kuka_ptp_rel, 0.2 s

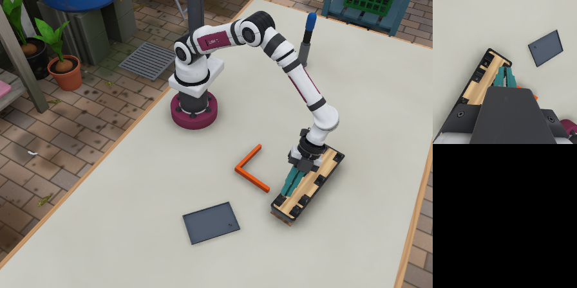R joints 13 48 81 -50 66 60, 440 -211 858, -11 -42 -90, -94 -25 24, 5. Camera 539 -804 1764, -31 55 -78, 87 49 1

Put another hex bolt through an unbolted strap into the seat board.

PTP_REL {A1 -1.75, A2 3.53, A3 -7.63, A4 5.02, A5 2.64, A6 13.96}
GRIP(4.9)
